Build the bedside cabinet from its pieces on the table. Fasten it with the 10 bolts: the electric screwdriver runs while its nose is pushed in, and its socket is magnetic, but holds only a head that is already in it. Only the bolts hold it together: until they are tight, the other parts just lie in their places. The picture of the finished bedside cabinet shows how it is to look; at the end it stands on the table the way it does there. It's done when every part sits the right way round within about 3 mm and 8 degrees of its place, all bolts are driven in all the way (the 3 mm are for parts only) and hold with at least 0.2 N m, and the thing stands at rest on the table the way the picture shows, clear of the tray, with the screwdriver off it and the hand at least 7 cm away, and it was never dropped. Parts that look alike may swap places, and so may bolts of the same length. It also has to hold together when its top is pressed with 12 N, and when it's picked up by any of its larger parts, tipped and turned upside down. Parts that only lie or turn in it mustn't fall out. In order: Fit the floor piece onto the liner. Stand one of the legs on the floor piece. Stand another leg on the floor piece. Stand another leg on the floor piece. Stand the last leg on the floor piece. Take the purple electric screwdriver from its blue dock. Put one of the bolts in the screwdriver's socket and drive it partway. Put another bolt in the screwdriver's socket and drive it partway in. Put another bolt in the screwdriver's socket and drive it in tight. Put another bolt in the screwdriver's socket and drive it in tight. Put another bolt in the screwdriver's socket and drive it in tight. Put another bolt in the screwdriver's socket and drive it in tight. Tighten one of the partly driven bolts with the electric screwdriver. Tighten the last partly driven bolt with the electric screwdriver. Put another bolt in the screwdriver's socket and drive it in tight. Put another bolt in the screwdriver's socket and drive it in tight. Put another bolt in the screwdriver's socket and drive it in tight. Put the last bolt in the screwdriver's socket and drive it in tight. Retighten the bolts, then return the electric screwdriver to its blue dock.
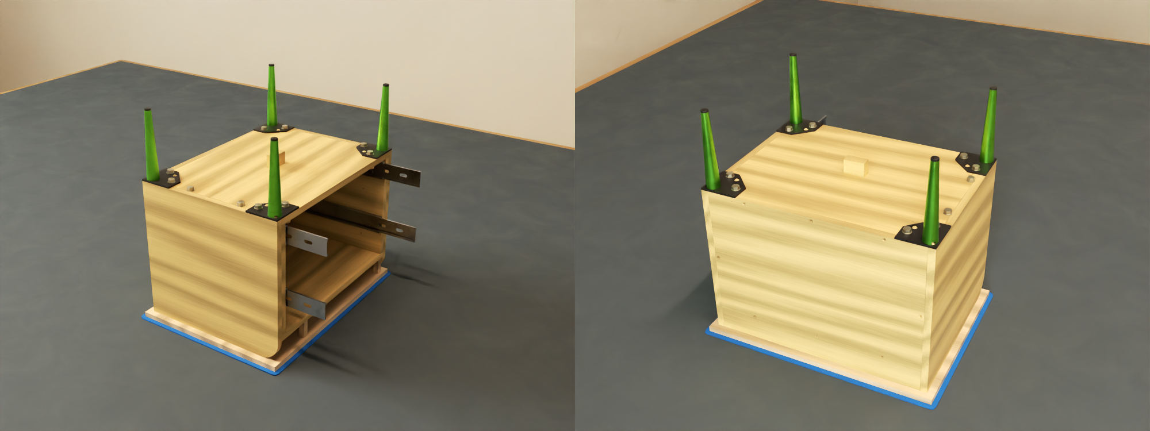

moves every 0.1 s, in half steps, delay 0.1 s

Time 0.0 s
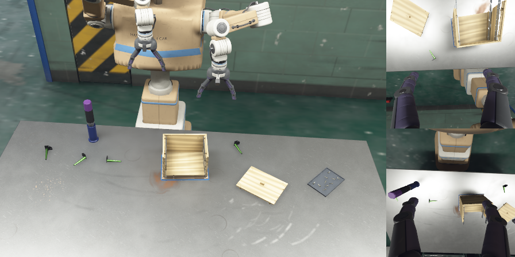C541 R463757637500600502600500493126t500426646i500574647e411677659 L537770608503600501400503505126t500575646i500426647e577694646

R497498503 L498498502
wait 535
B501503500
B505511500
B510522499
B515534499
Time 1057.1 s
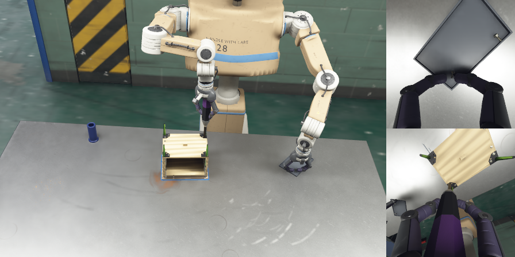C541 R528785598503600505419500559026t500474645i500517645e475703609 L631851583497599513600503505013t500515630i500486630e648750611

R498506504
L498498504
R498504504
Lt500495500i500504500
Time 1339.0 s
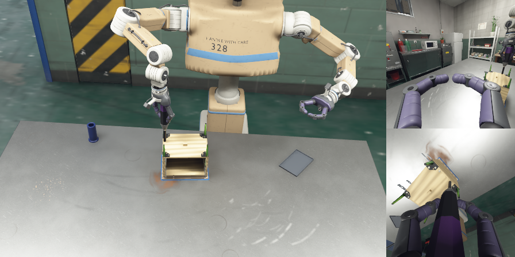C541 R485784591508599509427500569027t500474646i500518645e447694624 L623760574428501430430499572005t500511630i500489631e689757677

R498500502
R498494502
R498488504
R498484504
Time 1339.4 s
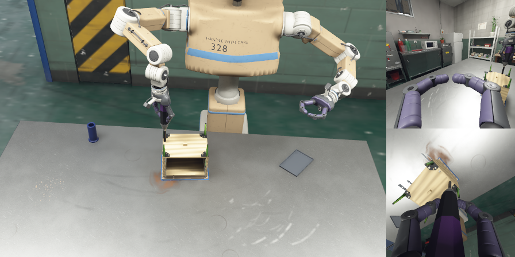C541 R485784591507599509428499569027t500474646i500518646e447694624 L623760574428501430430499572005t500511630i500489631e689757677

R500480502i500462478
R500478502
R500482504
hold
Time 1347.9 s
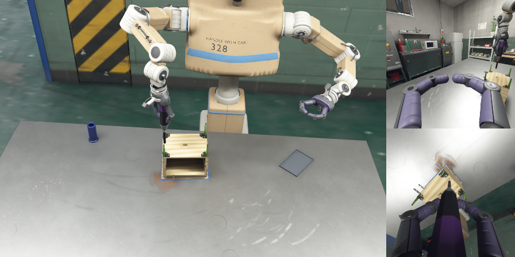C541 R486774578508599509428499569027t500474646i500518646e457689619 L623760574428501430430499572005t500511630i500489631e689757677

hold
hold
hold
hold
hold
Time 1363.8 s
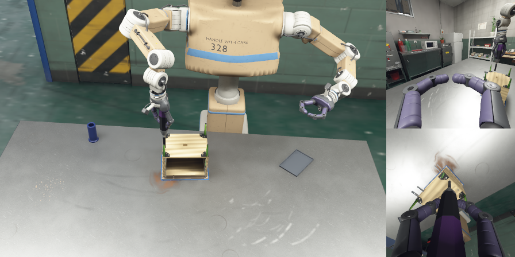C541 R485780578508599509428500569027t500474646i500518646e456693618 L623760574428501430430499572005t500511630i500489631e689757677

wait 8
Ri500462478
hold
R498500502
R498508504
R498512504
R498508502
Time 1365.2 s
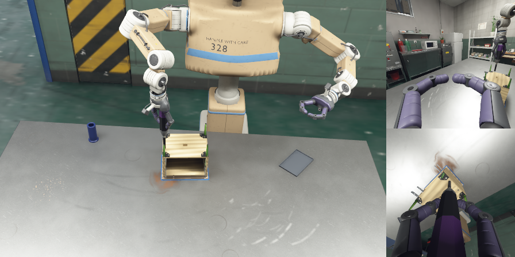C541 R485781578508599509428500569027t500474646i500518646e456694618 L623760574428501430430499572005t500511630i500489631e689757677

R498504502
R500502502
R500502502
R498506502
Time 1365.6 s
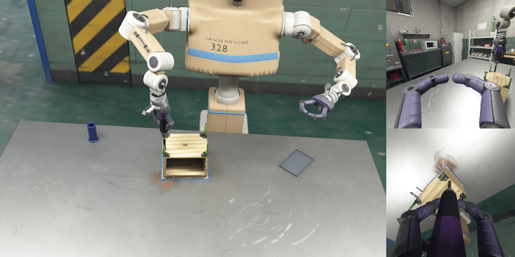C541 R486783578508599509428500569027t500474645i500518646e456695618 L623760574428501430430499572005t500511630i500489631e689757677

R498508504
R498508504
Ri500463479
Ri500463478
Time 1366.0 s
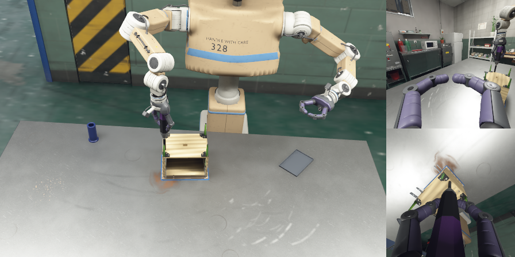C541 R486784577508599509428500569027t500474645i500518646e456696617 L623760574428501430430499572005t500511630i500489631e689757677

R498500504
R498494504500502500500
R498488504i500463479
R498484504
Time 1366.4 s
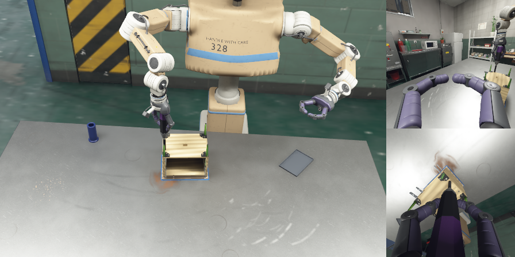C541 R486784577508599509427500569027t500474645i500518646e456695617 L623760574428501430430499572005t500511630i500489631e689757677

R498480504i500462478
R500478502
R500486502
R500492502
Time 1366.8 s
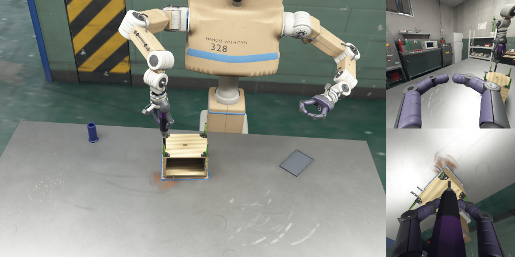C541 R486781578508599509428500569027t500474646i500518646e456694618 L623760574428501430430499572005t500511630i500489631e689757677

hold
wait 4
R498494504
R498486504
R498472504
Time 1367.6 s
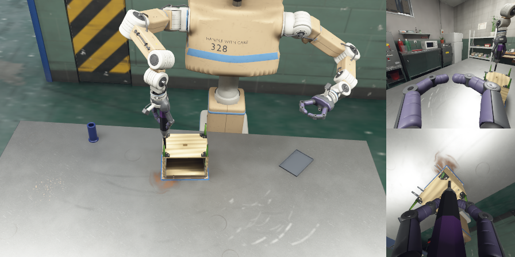C541 R486781578508599509428500569027t500474646i500518646e456694618 L623760574428501430430499572005t500511630i500489631e689757677

R498464502
R498464502
R498476504
R498488504
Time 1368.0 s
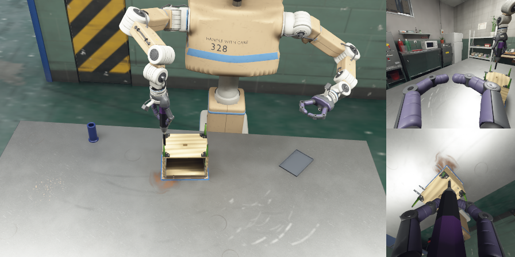C541 R486775577508599509428500569027t500474646i500518646e457691619 L623760574428501430430499572005t500511630i500489631e689757677

hold
hold
hold
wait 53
R499494516
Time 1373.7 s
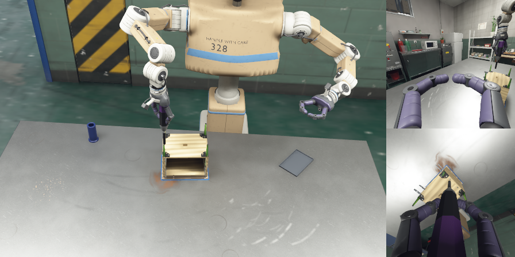C541 R485774578508599509428500569027t500474646i500518646e457690619 L623760574428501430430499572005t500511630i500489631e689757677

R499494534
R498496550
R498496556500498500500e467494523
R498496550
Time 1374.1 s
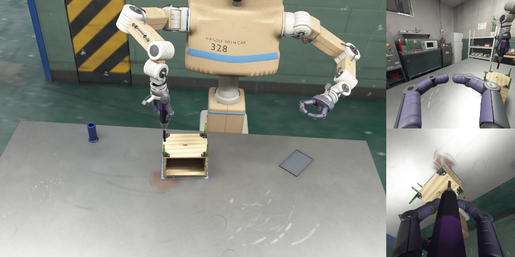C541 R486774583508599509428500569027t500474646i500518646e452690622 L623760574428501430430499572005t500511630i500489631e689757677

R498496540
R499496524
hold
hold
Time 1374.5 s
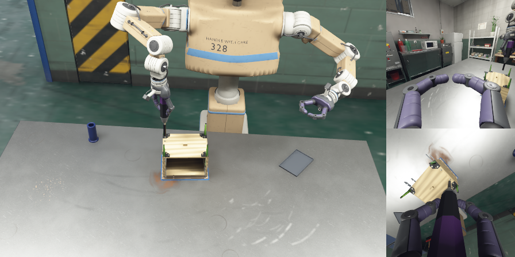C541 R485775591508599509427500569027t500474646i500518646e447689626 L623760574428501430430499572005t500511630i500489631e689757677

hold
hold
hold
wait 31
R498506504
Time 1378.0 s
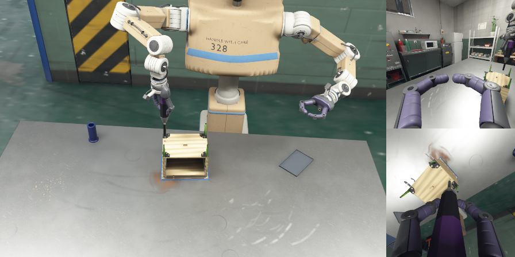C541 R485774591508599509427500569027t500474646i500518646e447689626 L623760574428501430430499572005t500511630i500489631e689757677

R498524504
R498532504
R498528504
R498516504
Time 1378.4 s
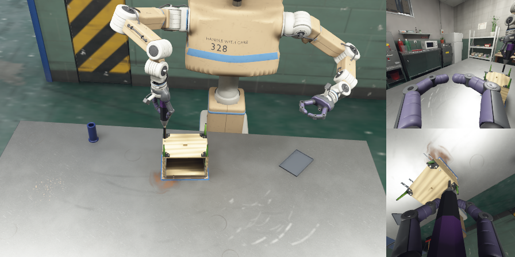C541 R485780591508599509427499569027t500474646i500518646e446692625 L623760574428501430430499572005t500511630i500489631e689757677

hold
hold
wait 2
Re502510496
hold
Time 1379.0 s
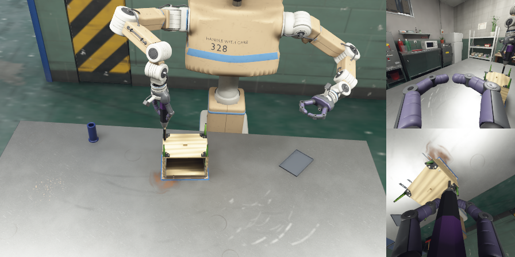C541 R485782591508599509427500569027t500474646i500518646e446693624 L623760574428501430430499572005t500511630i500489631e689757677

hold
hold
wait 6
R500498502
R500500502
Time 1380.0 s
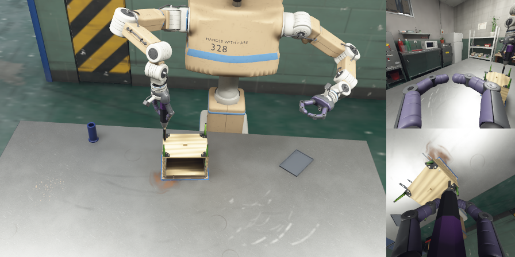C541 R485782591508599509427499569027t500474646i500518646e446695624 L623760574428501430430499572005t500511630i500489631e689757677

R500502502
R500502502
R498502504
R498502504
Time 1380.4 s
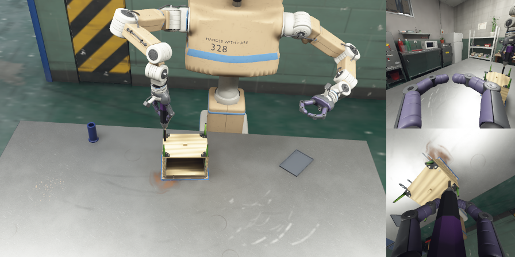C541 R485783591508599509427500569027t500474646i500518646e446695624 L623760574428501430430499572005t500511630i500489631e689757677

R498504504
R498508502
R498508502
R498508504
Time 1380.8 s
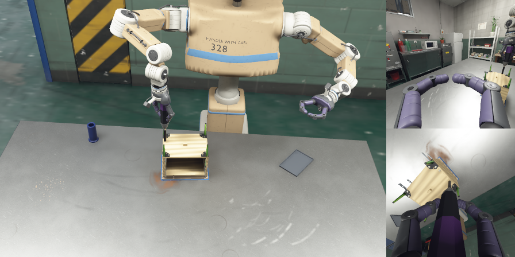C541 R485783591508599509427500569027t500474645i500518646e446696624 L623760574428501430430499572005t500511630i500489631e689757677

R498508504
Ri500463478
R496502504
R496496504
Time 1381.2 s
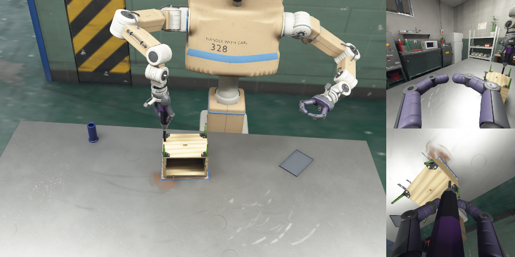C541 R485784591508599509427500568027t500474645i500518645e446696624 L623760574428501430430499572005t500511630i500489631e689757677

R496490502
R498486502
R498482502i500462478
R500478502e506484502
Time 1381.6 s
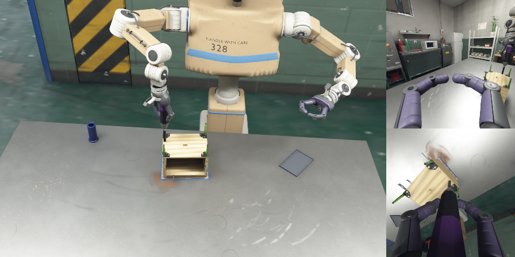C541 R485783591508599509427500569027t500474646i500518646e445696624 L623760574428501430430499572005t500511630i500489631e689757677

R500482504
hold
R498494502
hold
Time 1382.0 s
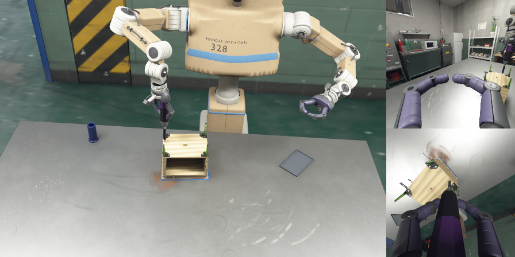C541 R485781591508599509427500569027t500474646i500518646e446694625 L623760574428501430430499572005t500511630i500489631e689757677

hold
hold
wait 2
R498488502
R498476502
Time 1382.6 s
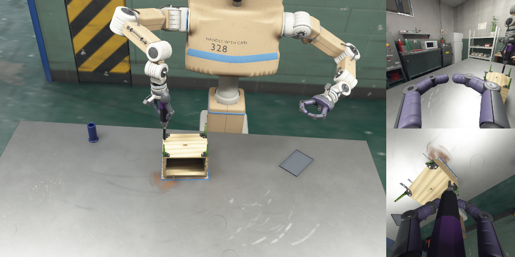C541 R485781591508599509427500569027t500474646i500518646e446694625 L623760574428501430430499572005t500511630i500489631e689757677

R500466502500502500500e508478504
R500464502
R500472502e510478504
hold
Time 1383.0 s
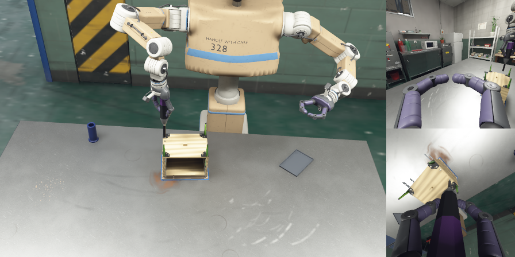C541 R485776591508599509428499569027t500474646i500518646e446690626 L623760574428501430430499572005t500511630i500489631e689757677

hold
hold
hold
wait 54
R500494506
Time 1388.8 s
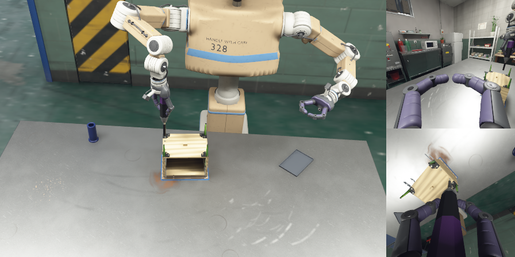C541 R485775591508599509428499569027t500474646i500518646e447689626 L623760574428501430430499572005t500511630i500489631e689757677

R501494516
R499494526
R499494528500498498500
R499494526
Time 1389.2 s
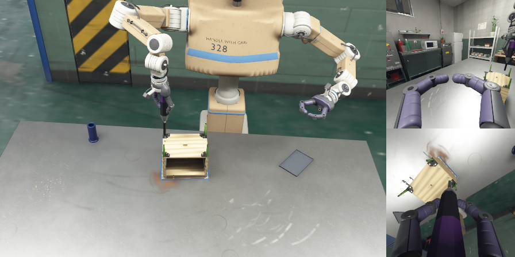C541 R485774594508599509428499569027t500474646i500518646e446689627 L623760574428501430430499572005t500511630i500489631e689757677

R499494516
hold
hold
hold
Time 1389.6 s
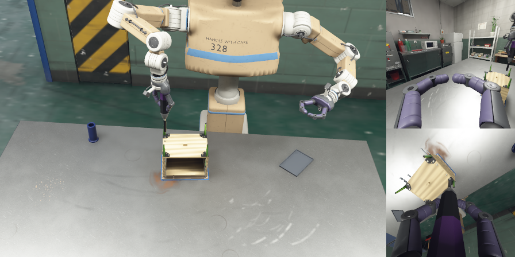C541 R485774596508599509427500569027t500474646i500518646e443689629 L623760574428501430430499572005t500511630i500489631e689757677

hold
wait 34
R500508504
R500524504
R498528506
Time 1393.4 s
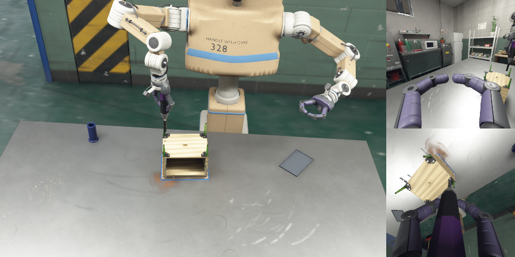C541 R485775596508599509427500569027t500474646i500518646e443689629 L623760574428501430430499572005t500511630i500489631e689757677

R498520504
R498510504
hold
hold
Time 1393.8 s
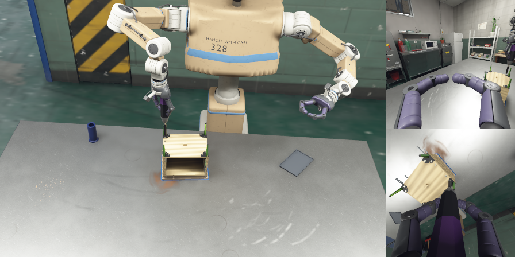C541 R485780597508599509427500569027t500474646i500518646e443692627 L623760574428501430430499572005t500511630i500489631e689757677

hold
hold
Re500510496
hold
hold
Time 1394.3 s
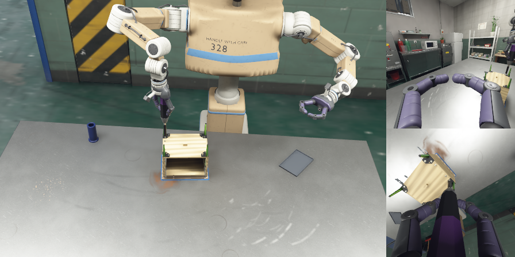C541 R485780597509599509427500569027t500474646i500518646e443693627 L623760574428501430430499572005t500511630i500489631e689757677

hold
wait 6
R500498502
R500504502
R498508502
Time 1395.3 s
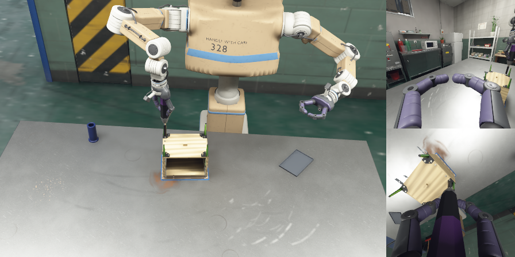C541 R485781597509599509427500569027t500474646i500518646e442694627 L623760574428501430430499572005t500511630i500489631e689757677

R498508502
R498504502
R500502502
R500502504
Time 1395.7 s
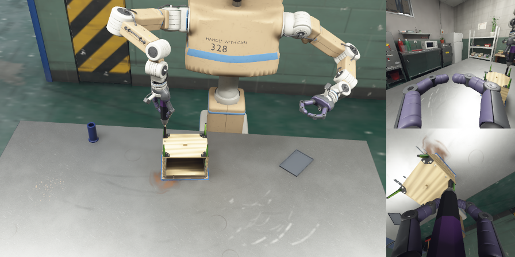C541 R485783597508599509427500569027t500474645i500518646e442695627 L623760574428501430430499572005t500511630i500489631e689757677

R500506504i500463479
R498508502
R498508502
R498506504i500462478
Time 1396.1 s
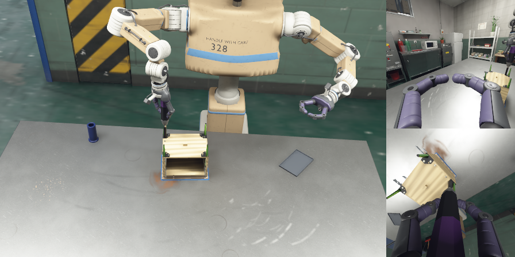C541 R485784597508599509428500569027t500474645i500518646e442696626 L623760574428501430430499572005t500511630i500489631e689757677

Ri500463479
R496500504
R496494502
R498488502
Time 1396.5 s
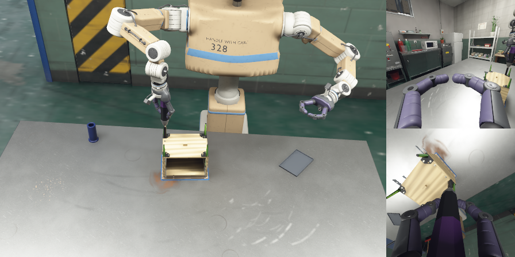C541 R485784597509599509427500569027t500474645i500518646e442696626 L623760574428501430430499572005t500511630i500489631e689757677

R500484502
R500480502i500462478
R500478502
R500484504e506484502
